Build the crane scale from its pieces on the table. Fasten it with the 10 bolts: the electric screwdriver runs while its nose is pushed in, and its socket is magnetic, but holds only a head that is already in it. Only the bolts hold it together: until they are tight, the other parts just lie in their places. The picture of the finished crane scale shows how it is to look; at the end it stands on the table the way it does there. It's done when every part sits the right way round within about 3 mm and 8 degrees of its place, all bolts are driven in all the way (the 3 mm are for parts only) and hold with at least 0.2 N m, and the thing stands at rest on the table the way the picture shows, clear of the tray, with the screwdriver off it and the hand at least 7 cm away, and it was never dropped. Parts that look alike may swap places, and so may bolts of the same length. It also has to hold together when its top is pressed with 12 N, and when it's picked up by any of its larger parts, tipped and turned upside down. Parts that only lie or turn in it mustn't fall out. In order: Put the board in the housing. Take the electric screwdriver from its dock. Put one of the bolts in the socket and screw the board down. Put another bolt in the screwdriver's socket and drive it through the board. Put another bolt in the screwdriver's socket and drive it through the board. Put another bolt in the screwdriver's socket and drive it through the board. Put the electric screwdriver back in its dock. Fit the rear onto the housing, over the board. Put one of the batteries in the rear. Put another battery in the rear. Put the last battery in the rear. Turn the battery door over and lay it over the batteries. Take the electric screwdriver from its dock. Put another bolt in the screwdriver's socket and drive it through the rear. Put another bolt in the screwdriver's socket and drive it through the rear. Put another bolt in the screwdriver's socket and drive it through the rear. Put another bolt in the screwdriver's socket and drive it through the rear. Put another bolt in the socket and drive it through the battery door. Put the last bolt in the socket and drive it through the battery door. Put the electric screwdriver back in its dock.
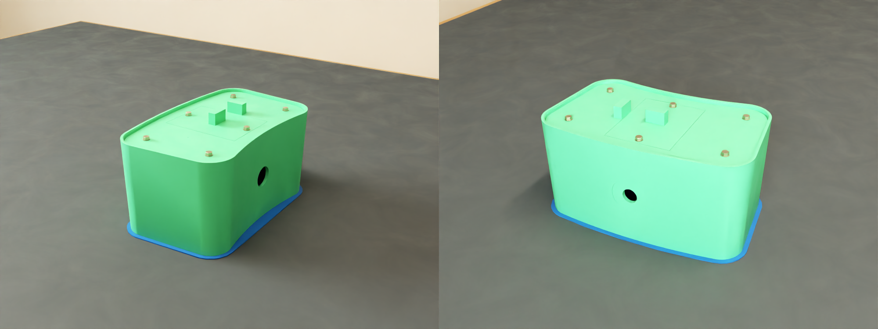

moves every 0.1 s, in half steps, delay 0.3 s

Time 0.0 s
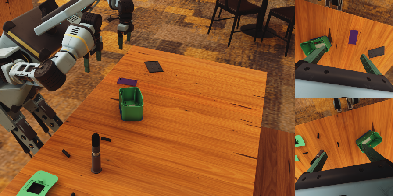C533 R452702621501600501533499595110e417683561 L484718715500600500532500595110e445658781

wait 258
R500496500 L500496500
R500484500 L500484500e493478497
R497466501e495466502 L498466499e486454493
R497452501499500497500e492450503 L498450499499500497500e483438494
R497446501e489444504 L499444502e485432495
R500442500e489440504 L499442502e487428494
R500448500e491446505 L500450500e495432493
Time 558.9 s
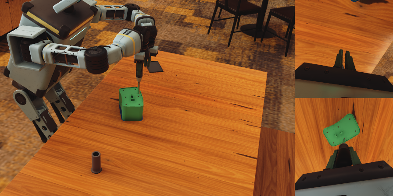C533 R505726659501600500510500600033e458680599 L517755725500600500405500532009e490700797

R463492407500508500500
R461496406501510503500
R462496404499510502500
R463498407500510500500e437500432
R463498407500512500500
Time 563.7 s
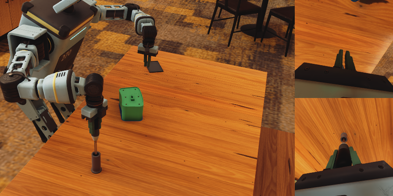C533 R462737543500600500551500586033e385688547 L517756725500600500405500532009e490700797

R500558500
R500542500
R499528502
R499522502
R500514500
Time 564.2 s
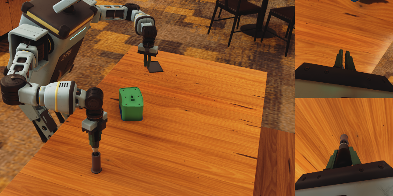C533 R462753543500600500551500586033e385693547 L517756725500600500405500532009e490700797

R498506499
hold
hold
hold
hold
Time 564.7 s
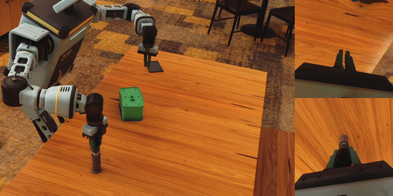C533 R462757543501600499551500586033e385694547 L517756725500600500405500532009e490700797

hold
hold
R496502500501500503518
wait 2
R500498500500500500500
hold
R500500500
hold
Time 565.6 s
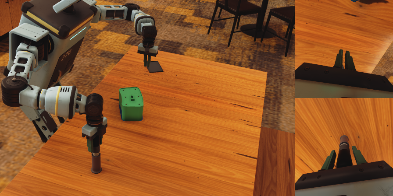C533 R462758543500600500551500586051e385694547 L517756725500600500405500532009e490700797

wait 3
R500492500
R500474500
R500454500
R500440500
R500432500
R502430501e503478499
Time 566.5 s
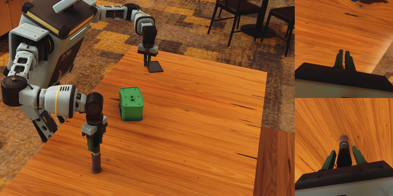C533 R462754543500600500551500586051e385692547 L517756725500600500405500532009e490700797

R502430501
R500430500
R500434500
R500450500500500500500
R502468501
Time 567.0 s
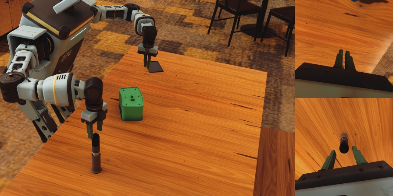C533 R462735543500600500551500586051e385688547 L517756725500600500405500532009e490700797

R500486500
hold
hold
hold
hold
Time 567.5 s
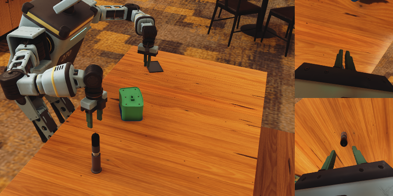C533 R462726543500600500551500586051e386686547 L517756725500600500405500532009e490700797

hold
hold
hold
hold
hold
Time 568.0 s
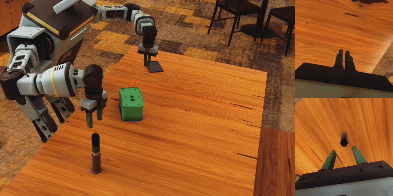C533 R462726543500600500551500586051e386686547 L517756725500600500405500532009e490700797

hold
hold
hold
hold
hold
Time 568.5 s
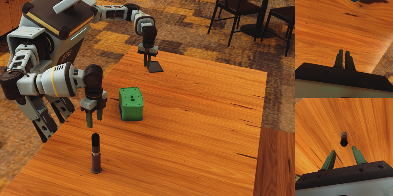C533 R462726543500600500551500586051e386686547 L517756725500600500405500532009e490700797

done
